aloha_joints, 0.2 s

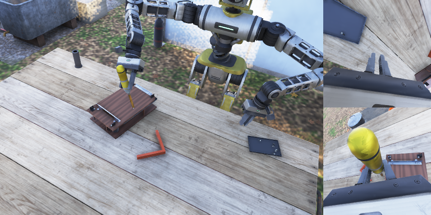R joints 104 59 -108 98 70 -42 54, 604 -279 257, 72 16 -68, 2 -98 -20, 33. L joints 70 68 -85 117 -101 66 78, 401 238 102, 14 -23 -96, 46 -85 26, 12. Torso joints 402. Base. Camera 1273 182 921, -66 -28 -70, -44 90 6
[1.220, 1.183, -1.489, 2.042, -1.756, 1.150, 1.354, 0.11, 1.813, 1.035, -1.878, 1.706, 1.215, -0.739, 0.940, 0.30, 0.402, 0.000, 0.000, 0.000]

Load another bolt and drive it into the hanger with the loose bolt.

[1.226, 1.217, -1.493, 2.015, -1.757, 1.257, 1.611, 0.14, 1.852, 1.025, -1.922, 1.609, 1.175, -0.777, 0.964, 0.22, 0.397, 0.000, 0.000, 0.000]
